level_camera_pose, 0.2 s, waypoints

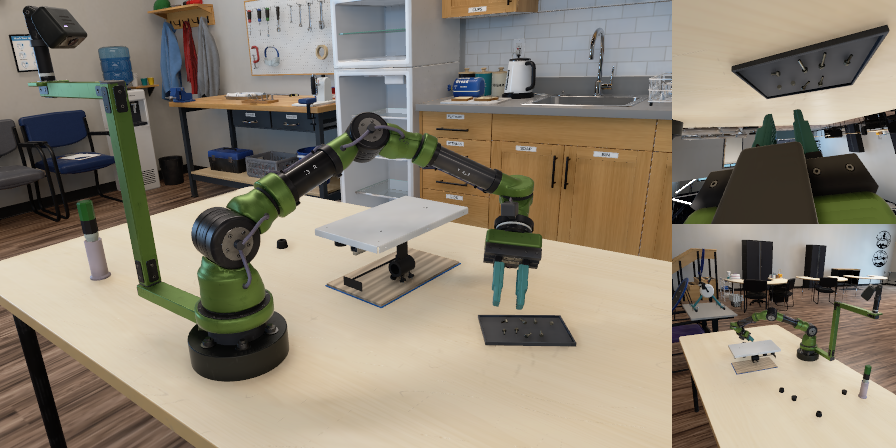R 275 432 820, -25 68 -69, 96 8 -27, 28. Camera 1258, -2 32 95, 100 6 0
R569608455475568431596508473028

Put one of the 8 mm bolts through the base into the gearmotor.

R568611455473552419595503470028
